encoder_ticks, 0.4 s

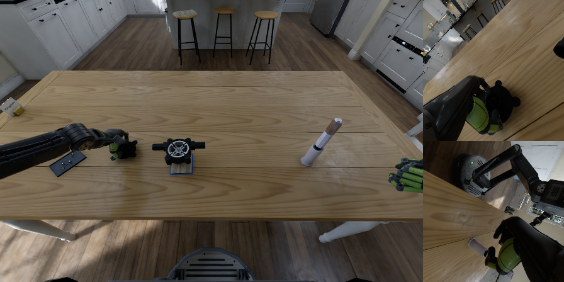R joints 43 92 -63 66 -30 89 -16, 360 -532 148, 72 44 -54, -65 70 -30, 10, tips 18 29 106, 18 65 108, 6 43 74, -10 40 66, -21 39 59. L joints 71 66 -96 94 54 -37 43, 525 361 26, 0 0 -100, -100 7 0, 22, tips 16 -22 106, 17 -72 107, 6 -45 62, -10 -43 56, -22 -42 51. Torso joints 386. Base. Head 0 50. Camera 98 -1 590, 64 0 -77, 0 -100 0
2535,3096,1330,2803,1710,3064,1863,10,18,29,106,18,65,108,6,43,74,-10,40,66,-21,39,59,2860,2802,956,3117,2667,1630,2533,22,16,-22,106,17,-72,107,6,-45,62,-10,-43,56,-22,-42,51,386,0,0,2048,2048,2616

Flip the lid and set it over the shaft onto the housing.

2535,3096,1330,2803,1710,3064,1863,58,18,-5,125,15,102,125,6,43,74,-10,41,66,-21,40,59,2860,2802,956,3116,2669,1630,2532,7,17,-31,104,19,-63,105,6,-45,63,-11,-42,56,-21,-42,51,386,0,0,2048,2048,2616
